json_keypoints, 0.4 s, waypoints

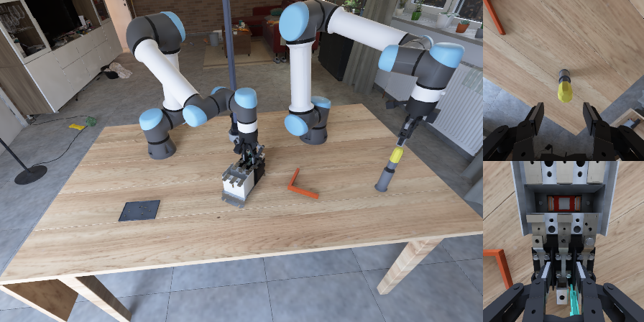R 342 36 132, -2 1 -100, -57 -82 0, 36. L 474 578 266, 0 0 -100, -63 78 0, 60. Camera 1102 -23 760, -76 2 -65, 8 100 -6
{"right": {"points": [343.9, 34.4, 251.7, 357.7, 58.6, 131.7, 325.9, 12.9, 131.8]}, "left": {"points": [474.5, 578.4, 385.5, 448.9, 609.2, 265.6, 498.9, 546.9, 265.5]}}

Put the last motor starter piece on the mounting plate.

{"right": {"points": [343.9, 33.2, 247.7, 354.7, 53.6, 127.7, 328.4, 15.9, 127.7]}, "left": {"points": [474.5, 578.4, 385.6, 448.9, 609.2, 265.6, 498.9, 546.9, 265.6]}}
